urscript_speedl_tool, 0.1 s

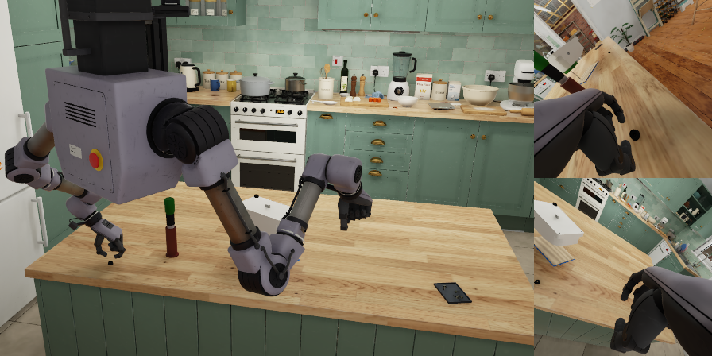R 232 588 1272, 0 100 0, 46 0 89, 17, tips 15 24 108, 23 69 110, 5 44 74, -11 40 66, -27 37 59. L -543 878 1617, 0 100 0, -99 0 13, 17, tips 15 -24 109, 23 -68 110, 5 -44 74, -11 -40 66, -27 -37 59. Base. Camera 901, 0 33 94, 100 -1 0

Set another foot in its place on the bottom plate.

speedl(in_tool([0.000, 0.000, 0.000, 0.00, 0.00, 0.00]), a=5) # right
rq_move(210) # right
set_thumb([0.000, 0.000, 0.000]) # right
set_index([0.000, 0.000, 0.000]) # right
set_middle([0.000, 0.000, 0.000]) # right
set_ring([0.000, 0.000, 0.000]) # right
set_little([0.000, 0.000, 0.000]) # right
speedl(in_tool([0.007, -0.006, 0.020, 0.00, 0.00, 0.00]), a=5) # left
rq_move(211) # left
set_thumb([0.000, 0.000, 0.000]) # left
set_index([0.000, 0.000, 0.000]) # left
set_middle([0.000, 0.000, 0.000]) # left
set_ring([0.000, 0.000, 0.000]) # left
set_little([0.000, 0.000, 0.000]) # left
set_base([0.000, 0.000, 0.00])
